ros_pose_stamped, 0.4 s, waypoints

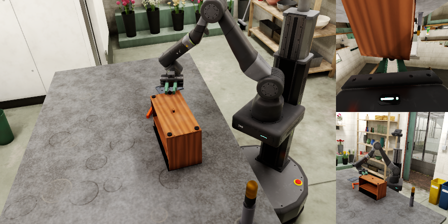R 415 -311 192, 78 62 -1, -62 78 -1, 25. Base. Camera 1167 478 867, -55 -60 -59, -69 72 -8
pose: {position: {x: 0.4148, y: -0.3110, z: 0.1917}, orientation: {x: -0.235, y: 0.670, z: 0.229, w: 0.666}}
gripper: {position: 0.0245}
base: {forward: 0.0000, left: 0.0000, turn_left: 0.000}

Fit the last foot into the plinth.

pose: {position: {x: 0.4159, y: -0.3108, z: 0.1997}, orientation: {x: -0.278, y: 0.794, z: 0.176, w: 0.511}}
base: {forward: -0.0001, left: 0.0000, turn_left: 0.000}
